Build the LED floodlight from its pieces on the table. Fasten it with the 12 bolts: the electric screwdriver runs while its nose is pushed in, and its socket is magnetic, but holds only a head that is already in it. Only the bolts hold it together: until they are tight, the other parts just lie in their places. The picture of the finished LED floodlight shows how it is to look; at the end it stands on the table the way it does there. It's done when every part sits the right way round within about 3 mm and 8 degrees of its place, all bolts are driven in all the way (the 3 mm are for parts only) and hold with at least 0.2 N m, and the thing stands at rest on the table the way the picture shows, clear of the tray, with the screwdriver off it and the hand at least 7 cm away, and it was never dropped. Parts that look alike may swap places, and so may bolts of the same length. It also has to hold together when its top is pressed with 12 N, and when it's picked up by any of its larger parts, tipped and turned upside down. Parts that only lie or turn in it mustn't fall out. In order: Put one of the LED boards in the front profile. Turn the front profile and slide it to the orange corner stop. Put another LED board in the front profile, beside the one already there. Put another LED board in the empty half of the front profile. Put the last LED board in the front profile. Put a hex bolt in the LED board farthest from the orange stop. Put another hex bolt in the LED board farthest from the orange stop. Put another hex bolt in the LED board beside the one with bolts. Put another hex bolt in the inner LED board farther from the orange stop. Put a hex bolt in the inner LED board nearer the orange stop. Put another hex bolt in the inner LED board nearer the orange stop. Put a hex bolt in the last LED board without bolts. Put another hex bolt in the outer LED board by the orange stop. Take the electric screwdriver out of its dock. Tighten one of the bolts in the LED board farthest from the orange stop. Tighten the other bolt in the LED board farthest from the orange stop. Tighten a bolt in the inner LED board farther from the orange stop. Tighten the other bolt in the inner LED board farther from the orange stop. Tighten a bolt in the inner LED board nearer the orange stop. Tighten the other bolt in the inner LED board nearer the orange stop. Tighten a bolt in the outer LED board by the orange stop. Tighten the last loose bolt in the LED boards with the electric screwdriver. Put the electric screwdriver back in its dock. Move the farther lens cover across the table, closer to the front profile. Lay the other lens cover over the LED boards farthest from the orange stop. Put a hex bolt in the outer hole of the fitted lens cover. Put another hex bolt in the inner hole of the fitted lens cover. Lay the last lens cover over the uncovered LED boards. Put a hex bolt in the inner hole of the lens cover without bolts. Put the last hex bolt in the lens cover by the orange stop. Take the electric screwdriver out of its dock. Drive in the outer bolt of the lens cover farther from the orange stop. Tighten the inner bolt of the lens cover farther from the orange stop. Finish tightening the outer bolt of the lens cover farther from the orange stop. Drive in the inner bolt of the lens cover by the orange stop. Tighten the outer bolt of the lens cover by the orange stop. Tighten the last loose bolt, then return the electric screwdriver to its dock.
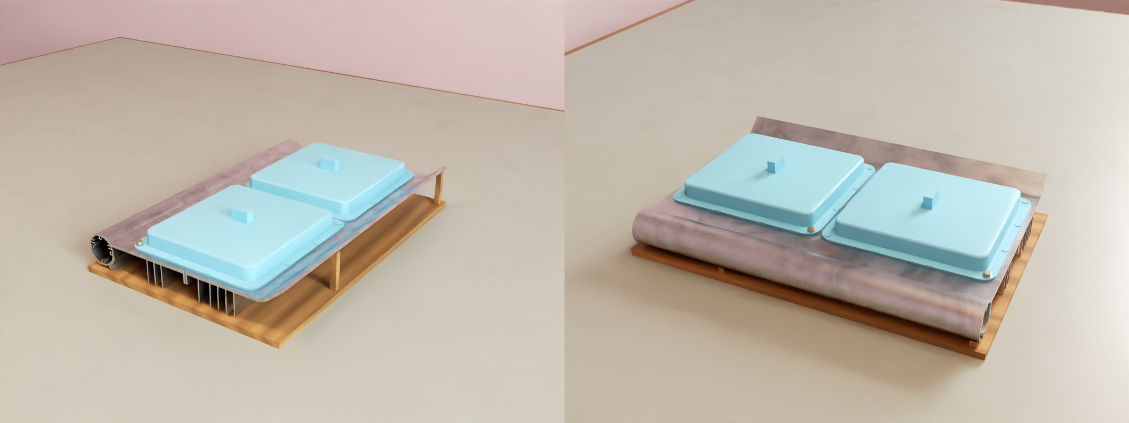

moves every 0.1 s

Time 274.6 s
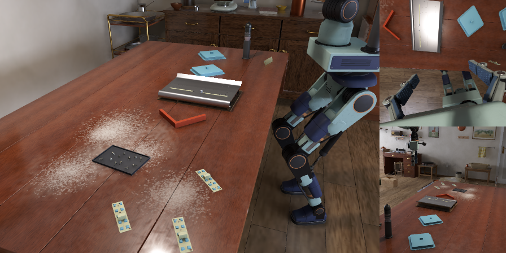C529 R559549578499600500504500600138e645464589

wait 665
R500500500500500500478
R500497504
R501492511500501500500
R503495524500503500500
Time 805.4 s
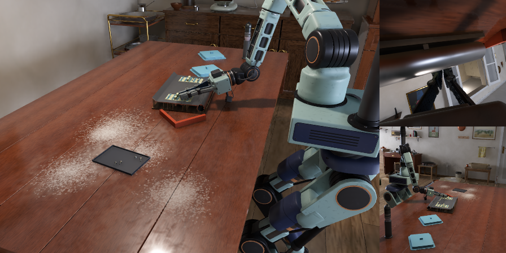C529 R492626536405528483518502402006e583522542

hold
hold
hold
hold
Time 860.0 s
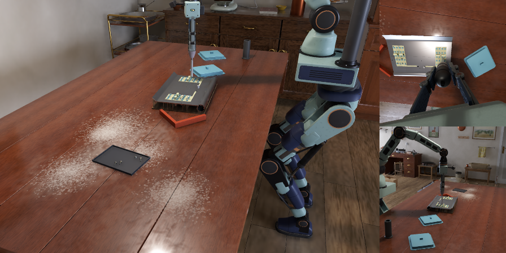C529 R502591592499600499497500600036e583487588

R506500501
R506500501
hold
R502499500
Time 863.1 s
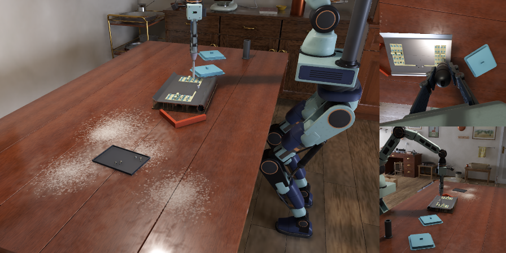C529 R504593592499600500497500600036e584487588

hold
R500504500
R500504500
hold
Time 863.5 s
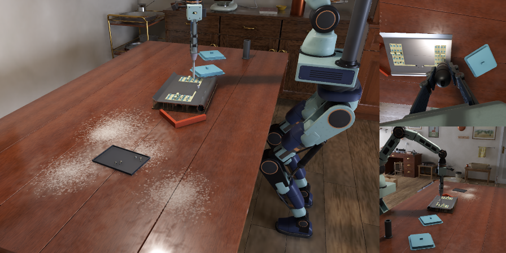C529 R504594592499600500497500600036e584487588

R500504500
hold
R500505500
hold
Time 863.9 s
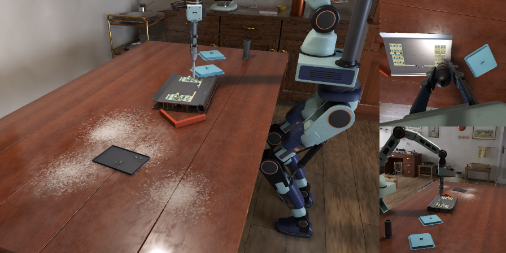C529 R504594592499600500497500600036e584487588

hold
hold
hold
R500505500
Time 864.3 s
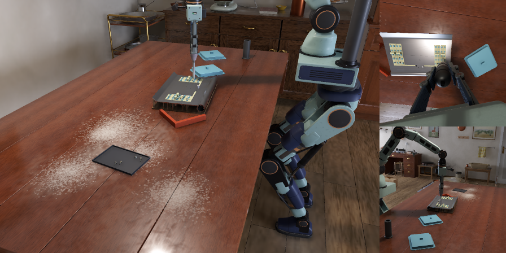C529 R504594592499600500497500600036e584487588

hold
hold
hold
hold
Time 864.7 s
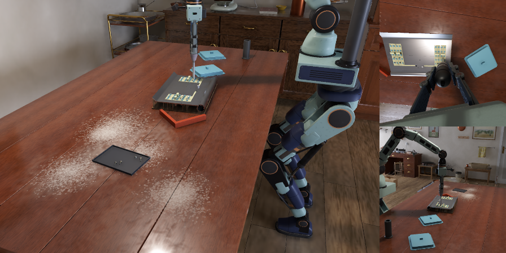C529 R504595592499600500497500600036e584487588

R500505500
hold
hold
hold
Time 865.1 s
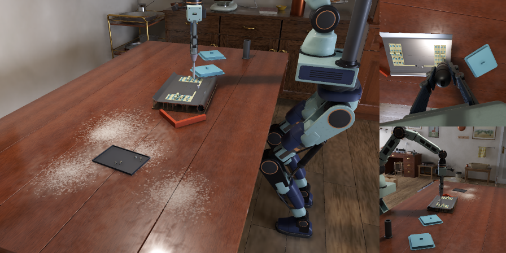C529 R504595592499600500497500600036e583487588

R500505500
hold
hold
hold
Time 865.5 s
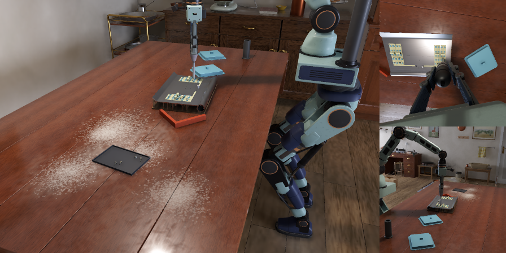C529 R504595592499600500497500600036e583487588

R500505500
hold
hold
R500505500
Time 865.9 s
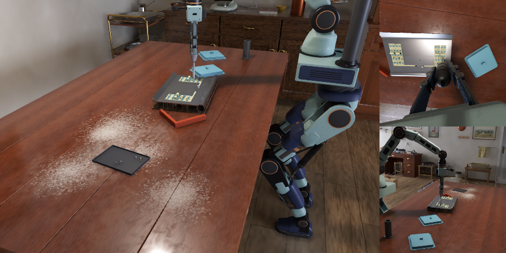C529 R504595592499600500497500600036e583487588

hold
hold
R500505500
hold
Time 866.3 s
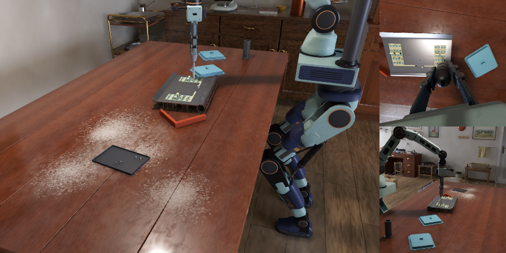C529 R504595592499600500497500600036e583487588

hold
hold
hold
hold
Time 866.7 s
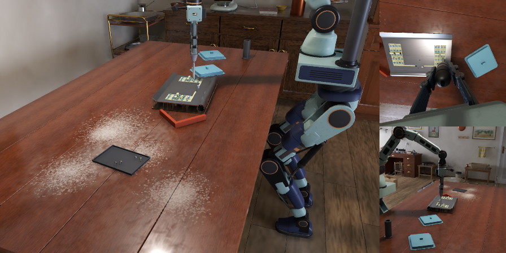C529 R504595592499600500497500600036e583487588

hold
Re499500495
hold
hold
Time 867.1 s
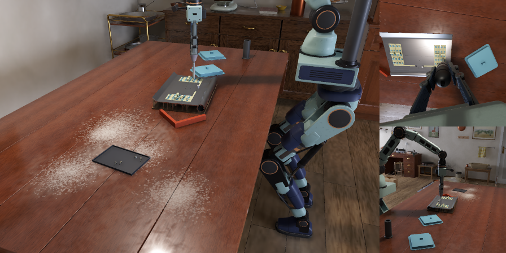C529 R504595592499600499497501600036e583487587

hold
hold
hold
R500504500
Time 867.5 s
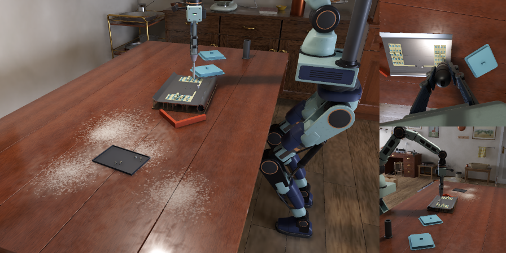C529 R504595592499600500497500600036e583487587

R500500500
R500496500
R500492500
R499489498
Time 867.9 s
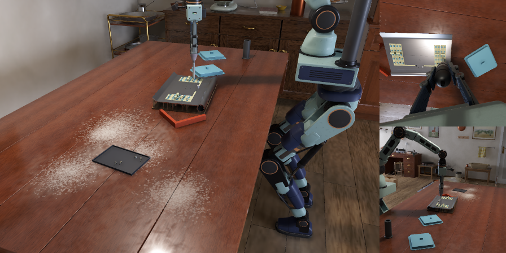C529 R504594592499600500497500600036e584486587

R496489492
R493495488
R492499487
R493499489
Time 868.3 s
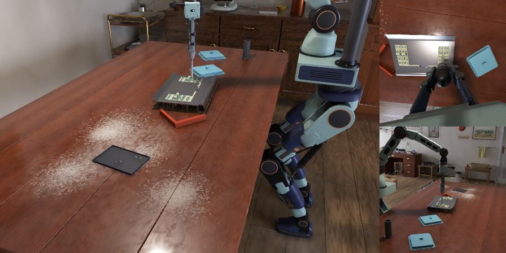C529 R501591588499600500497500600036e583487585

R495498491
R497498494
hold
hold
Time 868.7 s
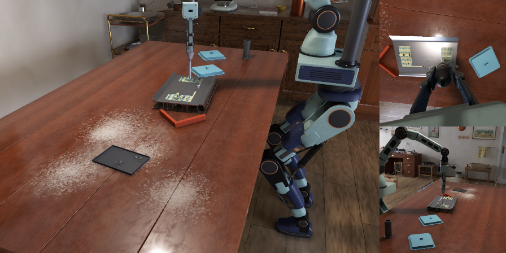C529 R500591585499600500497500600036e582488584

hold
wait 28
R501499500
R504500500
R507501500
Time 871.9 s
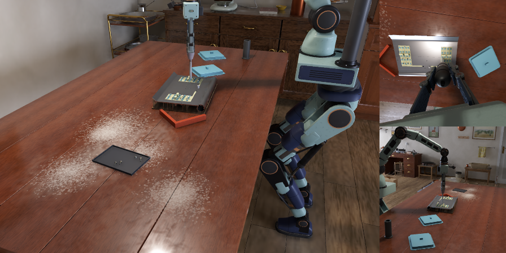C529 R501591585499600499497501600036e582487584

R507501500
R506501500
hold
hold
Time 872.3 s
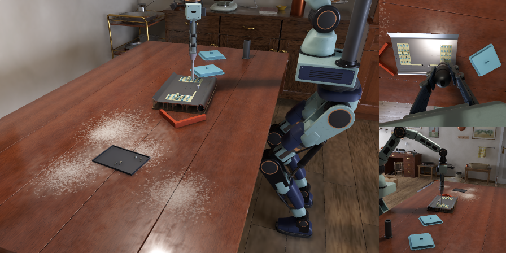C529 R503592585499600499497501600036e584486584

hold
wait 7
R500499501501500500500
R499499501
hold
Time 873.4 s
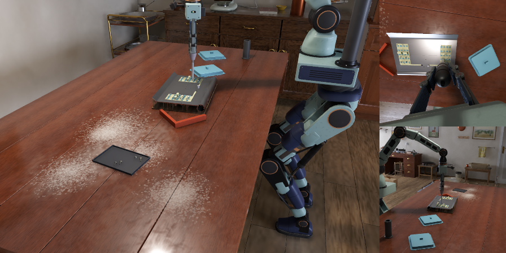C529 R503592585499600500497500600036e584486584

hold
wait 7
R500499499
hold
R501499499
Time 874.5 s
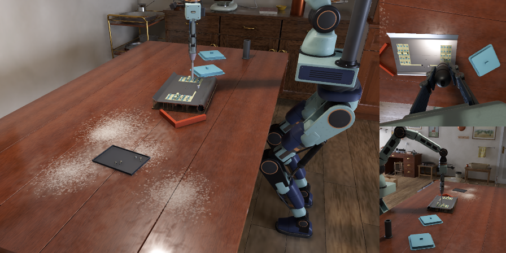C529 R502592585499600500497500600036e583486584

hold
hold
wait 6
R499499501
R498500502500500499500
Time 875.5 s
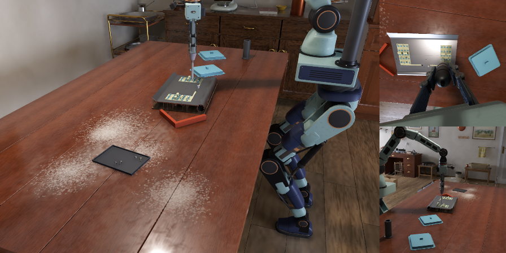C529 R502592585499600500497500600036e583486584

R499500502
R500499501499500500500
hold
hold
